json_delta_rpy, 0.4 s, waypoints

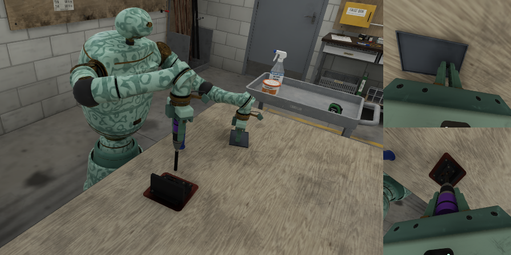R 574 -257 260, 0 0 -100, 86 -51 0, 35. L 625 226 23, -1 0 -100, 33 -94 -1, 8. Base. Camera 1030 -970 784, -43 75 -50, 84 53 9

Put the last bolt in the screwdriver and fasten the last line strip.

{"right": {"position": {"x": 0.3, "y": -0.5, "z": 0.7}, "rotation": {"roll": 0.1, "pitch": 0.3, "yaw": 0.0}, "grip": 0.27}, "left": {"position": {"x": 1.7, "y": 1.1, "z": -8.0}, "rotation": {"roll": 0.1, "pitch": -0.2, "yaw": 0.0}, "grip": 0.06}}
